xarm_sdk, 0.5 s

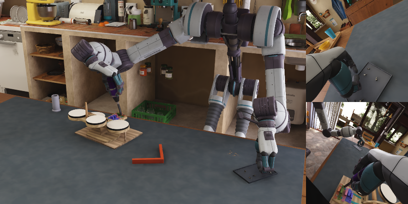R 641 -402 960, -8 22 -97, 18 96 20, 24, tips 22 35 153, 34 78 154, 9 82 154. L 753 330 789, 4 -2 -100, -88 -47 -3, 0, tips 24 -45 133, 27 -72 135, 8 -54 93. Base. Camera 2017 472 1547, -84 -41 -37, -44 90 0
right.set_servo_cartesian([641.2, -401.9, 959.7, 168.5, -6.7, 171.0])
right.set_gripper_position(173)
right.move_thumb(21.9, 35.2, 153.1)
right.move_index(33.9, 77.7, 154.0)
right.move_middle(9.4, 82.1, 153.7)
left.set_servo_cartesian([752.9, 329.7, 788.6, -178.4, -2.0, -61.7])
left.set_gripper_position(0)
left.move_thumb(24.1, -44.9, 133.5)
left.move_index(27.0, -71.6, 135.2)
left.move_middle(8.4, -54.3, 92.7)
base.move(0.0, 0.0, 0.0)

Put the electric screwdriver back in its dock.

right.set_servo_cartesian([640.6, -403.0, 964.1, 169.4, -7.6, 163.2])
right.set_gripper_position(69)
right.move_thumb(23.4, 58.3, 146.0)
right.move_index(32.5, 70.8, 152.0)
right.move_middle(8.7, 68.2, 147.9)
left.set_servo_cartesian([752.7, 330.0, 788.6, -178.4, -2.0, -61.7])
left.move_thumb(24.2, -45.3, 133.1)
left.move_index(27.0, -71.0, 135.5)
left.move_middle(8.9, -54.9, 92.9)
base.move(-0.2, 0.0, 0.0)
